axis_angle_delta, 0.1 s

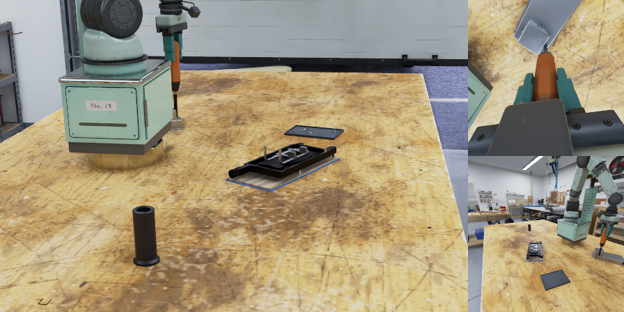R 46 332 214, 0 0 -100, 26 97 0, 32. Camera 637 -1728 570, -19 94 -30, 98 19 -2

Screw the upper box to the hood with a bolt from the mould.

position: 0.0 0.0 -0.3; rotation: -0.03 -0.04 -1.00 0.3; gripper: 0.1
